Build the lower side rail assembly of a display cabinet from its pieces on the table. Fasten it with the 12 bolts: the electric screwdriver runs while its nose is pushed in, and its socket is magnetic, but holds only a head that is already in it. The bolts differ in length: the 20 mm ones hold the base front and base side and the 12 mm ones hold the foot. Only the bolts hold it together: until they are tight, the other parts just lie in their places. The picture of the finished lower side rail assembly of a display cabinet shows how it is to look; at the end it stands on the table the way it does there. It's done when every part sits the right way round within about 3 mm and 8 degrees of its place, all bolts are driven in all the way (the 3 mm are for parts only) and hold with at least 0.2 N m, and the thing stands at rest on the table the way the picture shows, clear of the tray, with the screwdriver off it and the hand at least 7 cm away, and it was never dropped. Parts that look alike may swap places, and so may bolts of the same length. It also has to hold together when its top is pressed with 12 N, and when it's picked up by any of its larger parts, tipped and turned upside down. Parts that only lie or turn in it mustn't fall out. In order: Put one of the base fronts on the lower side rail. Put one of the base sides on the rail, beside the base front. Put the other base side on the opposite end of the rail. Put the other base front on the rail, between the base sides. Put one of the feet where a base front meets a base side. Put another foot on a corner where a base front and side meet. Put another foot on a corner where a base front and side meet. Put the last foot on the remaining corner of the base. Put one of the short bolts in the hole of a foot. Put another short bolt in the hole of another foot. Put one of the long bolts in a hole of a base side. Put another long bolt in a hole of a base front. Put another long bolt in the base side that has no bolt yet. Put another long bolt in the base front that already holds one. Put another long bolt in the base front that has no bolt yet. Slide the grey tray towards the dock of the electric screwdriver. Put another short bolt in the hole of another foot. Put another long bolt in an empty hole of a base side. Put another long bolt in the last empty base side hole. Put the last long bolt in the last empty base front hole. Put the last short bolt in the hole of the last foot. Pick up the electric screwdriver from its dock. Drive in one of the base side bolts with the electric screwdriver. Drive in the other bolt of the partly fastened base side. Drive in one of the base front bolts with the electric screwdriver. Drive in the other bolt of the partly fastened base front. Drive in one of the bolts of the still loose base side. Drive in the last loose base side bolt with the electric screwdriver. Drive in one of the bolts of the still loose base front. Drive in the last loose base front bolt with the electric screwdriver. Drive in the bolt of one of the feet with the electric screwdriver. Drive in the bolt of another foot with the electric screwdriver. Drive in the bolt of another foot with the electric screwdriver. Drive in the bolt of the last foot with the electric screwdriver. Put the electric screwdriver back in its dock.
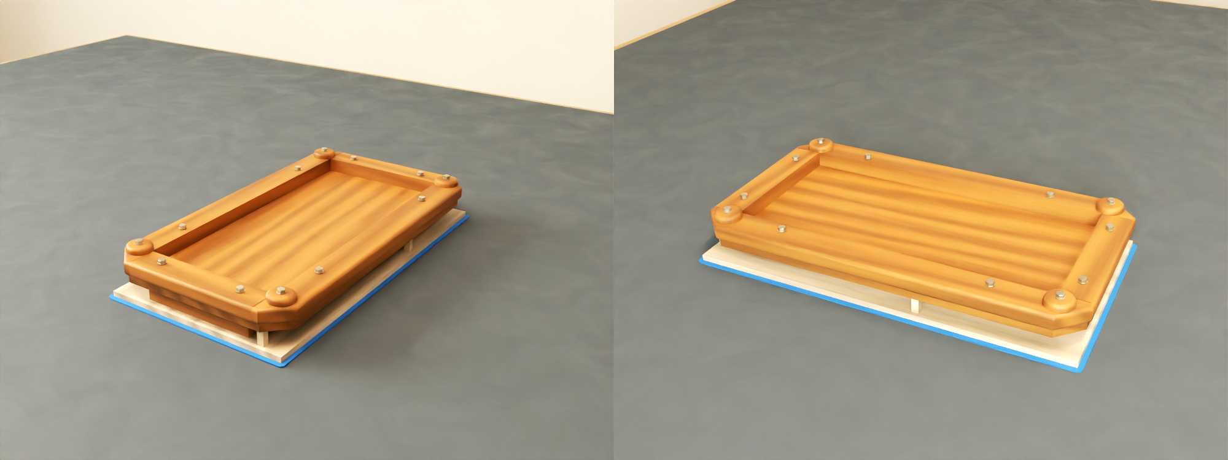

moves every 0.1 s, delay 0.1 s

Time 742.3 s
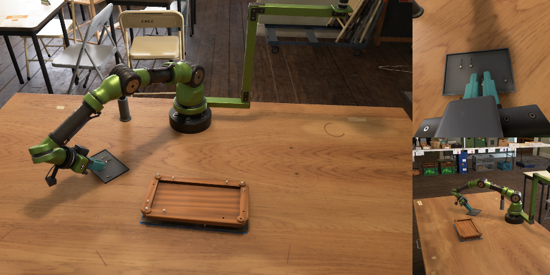C537 R414701473546571554577500436011e441628488

R500505501
R500504500
R500502500
R500501500
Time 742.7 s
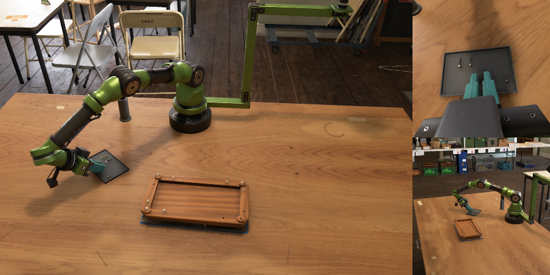C537 R414703473545571554577500436011e441628488

R500501500
R500501500500500500489
hold
hold
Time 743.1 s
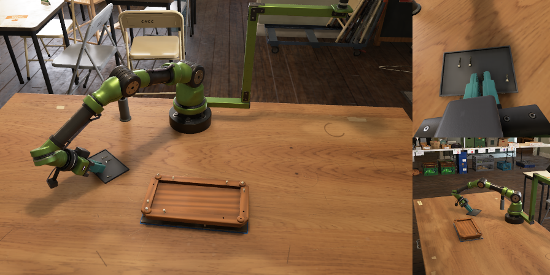C537 R414703473546571554577500436011e441628488

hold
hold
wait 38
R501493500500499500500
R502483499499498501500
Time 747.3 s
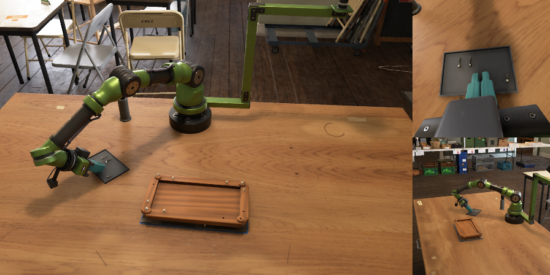C537 R414702473545571554577500436006e442628488

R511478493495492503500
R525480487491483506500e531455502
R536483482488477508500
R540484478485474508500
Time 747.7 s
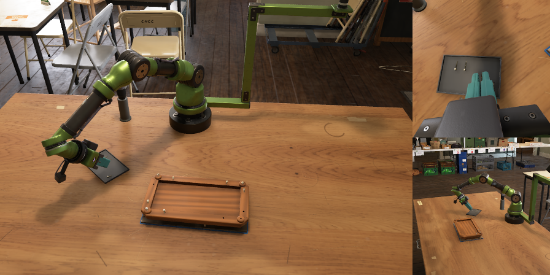C537 R422694469531579554587499451006e449616489

R541485476484473507500
R541486475483473506500
R542489474482472503500
R543491474482472501500
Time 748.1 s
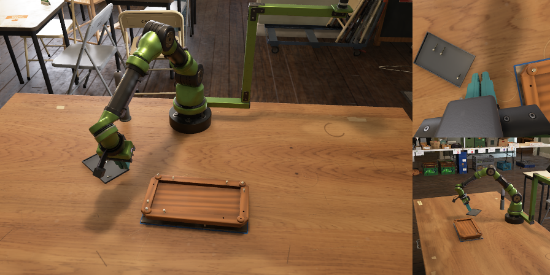C537 R443687458501594535600501497006e471593498

R545493473482472499500e518479524
R546494472481472498500
R547495472482473495500
R549495473483473493500
